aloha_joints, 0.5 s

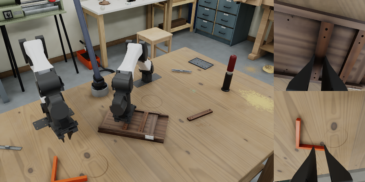R joints -6 -1 105 60 88 -5, 350 -328 120, 28 1 -96, 0 100 1, 22. L joints 50 47 57 79 89 1, 318 -16 39, -4 4 -100, 76 64 -1, 21. Camera 1027 -464 782, -67 47 -58, 59 81 -2
[0.880, 0.823, 1.003, 1.371, 1.559, 0.009, 0.28, -0.107, -0.021, 1.841, 1.045, 1.530, -0.095, 0.29]

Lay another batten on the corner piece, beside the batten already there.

[0.881, 0.758, 1.127, 1.262, 1.562, 0.010, 0.24, -0.107, -0.021, 1.841, 1.045, 1.530, -0.095, 0.29]
